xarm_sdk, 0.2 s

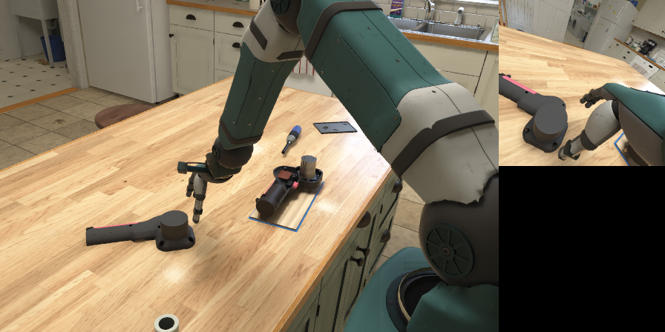R 605 -296 92, 20 17 -97, 64 -76 0, 90, tips 15 -6 124, 24 99 125, 7 99 125. Base. Camera 104 389 653, 41 -78 -47, -87 -49 4
arm.set_servo_cartesian([605.2, -296.4, 92.1, 180.0, -14.9, 40.1])
arm.set_gripper_position(795)
arm.move_thumb(15.2, -5.6, 124.2)
arm.move_index(24.0, 99.1, 125.1)
arm.move_middle(6.6, 99.2, 124.9)
base.move(0.0, 0.0, 0.0)

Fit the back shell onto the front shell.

arm.set_servo_cartesian([608.8, -289.0, 85.3, 180.0, -14.8, 40.8])
arm.move_thumb(15.1, -5.5, 124.2)
arm.move_index(23.8, 99.7, 125.2)
arm.move_middle(6.6, 99.0, 124.9)
